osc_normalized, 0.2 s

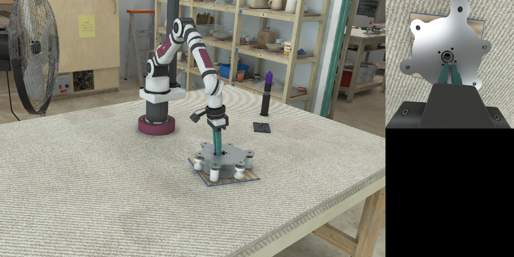R 461 -49 843, 5 13 -99, 94 -34 0, 7. Camera 1332 -920 1419, -70 60 -37, 63 77 6

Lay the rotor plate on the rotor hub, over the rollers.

[0.002, -0.001, -0.028, 0.000, 0.000, 0.000, 1.00]
